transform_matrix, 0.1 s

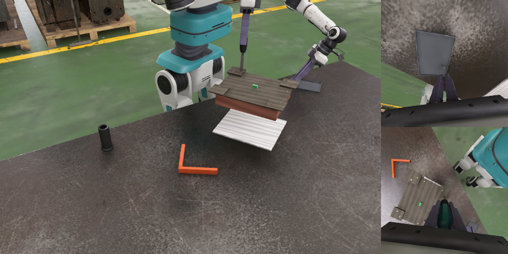R 357 -117 322, -2 -1 -100, -56 83 0, 27. L 434 242 44, -40 -31 -86, 60 -80 1, 8. Base. Camera 1045 -1125 802, -56 58 -59, 72 69 0
right matrix: -0.827 -0.562 -0.016 0.357 -0.562 0.827 -0.011 -0.117 0.020 0.000 -1.000 0.322; gripper: 0.027
left matrix: 0.692 0.603 -0.398 0.434 0.519 -0.798 -0.306 0.242 -0.502 0.005 -0.865 0.044; gripper: 0.008
base: 0.000 0.000 0.000

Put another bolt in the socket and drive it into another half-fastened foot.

right matrix: -0.827 -0.562 -0.023 0.356 -0.562 0.827 -0.012 -0.117 0.026 0.003 -1.000 0.323; gripper: 0.000
left matrix: 0.692 0.603 -0.398 0.434 0.519 -0.798 -0.306 0.242 -0.502 0.006 -0.865 0.044; gripper: 0.009
